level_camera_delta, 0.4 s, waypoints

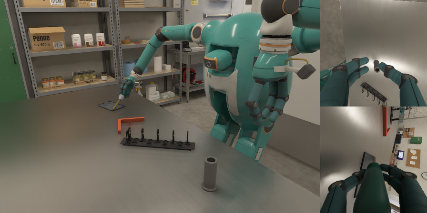R -234 438 1358, -33 42 -85, -4 -90 -43, 26, tips 0 -23 145, 12 21 146, -12 20 146. L 236 218 494, 0 100 0, -85 0 -52, 22, tips 0 20 145, 12 -19 147, -12 -18 146. Base. Camera 1259, -1 36 93, 100 2 0

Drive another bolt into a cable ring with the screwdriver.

R499497501516478543485t500528487i500479492m500482494 L500500500500500500501t500499500i500500500m500500500 B500500500
